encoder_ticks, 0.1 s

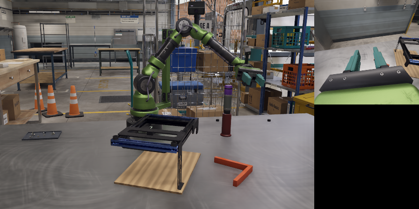R joints -53 32 -25 100 -101 87 -85, 487 60 264, 57 -81 -15, -80 -59 12, 40. Camera 859 -1052 431, -58 78 -22, 80 60 0
1450,2407,1760,3186,903,3035,1077,40

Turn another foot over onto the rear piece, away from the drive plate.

1445,2403,1834,3194,869,3020,1103,40
